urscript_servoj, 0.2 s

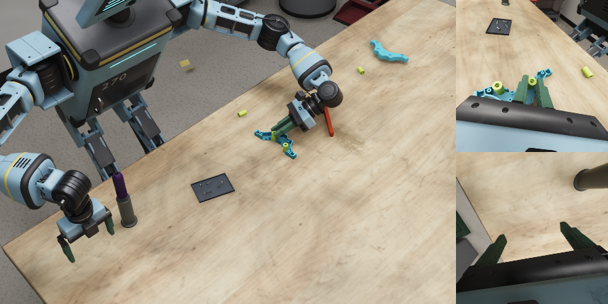R joints 120 67 -89 94 90 -90 28, 521 -429 104, 0 0 -100, 0 100 0, 110. L joints 98 46 -79 61 136 -94 67, 523 267 36, -39 -76 -52, -86 50 -8, 17. Torso joints 344. Base. Camera 1402 -717 1251, -53 47 -70, 69 73 -4
servoj([2.1030, 1.1619, -1.5618, 1.6467, 1.5634, -1.5630, 0.4824]) # right
rq_move(0) # right
servoj([1.7050, 0.8074, -1.3760, 1.0635, 2.3662, -1.6325, 1.1648]) # left
rq_move(216) # left
set_torso([0.344])
set_base([0.000, 0.000, 0.0000])

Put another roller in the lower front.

servoj([2.1021, 1.1617, -1.5620, 1.6457, 1.5640, -1.5622, 0.4812]) # right
servoj([1.7414, 0.7965, -1.4053, 1.0814, 2.3119, -1.6318, 1.2501]) # left
rq_move(254) # left
